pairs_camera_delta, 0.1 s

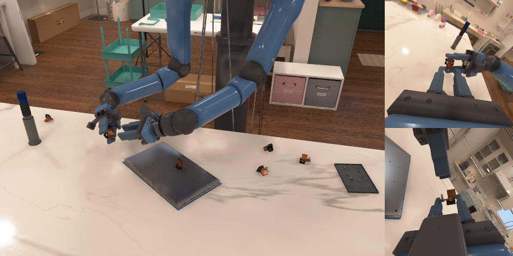R -286 24 1153, 16 60 -78, -41 -68 -61, 36. L -221 14 1120, -89 15 44, 21 -72 67, 26. Camera 747, 0 -85 -52

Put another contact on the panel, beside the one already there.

R: position x=+0 y=+0 z=+0 grip=-10 | L: position x=-2 y=+0 z=+1
